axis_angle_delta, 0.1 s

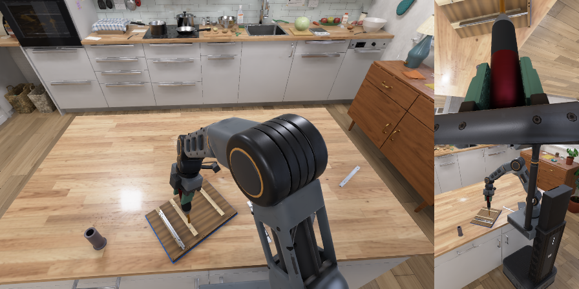R 419 243 247, -15 22 -96, -82 -57 0, 35. Base. Camera 23 160 829, 73 -5 -68, -7 -100 0

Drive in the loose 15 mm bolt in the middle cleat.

position: 0.1 -0.3 -1.4; rotation: -0.79 0.44 -0.43 0.4; gripper: 0.0
base: 0.0 0.0 0.0
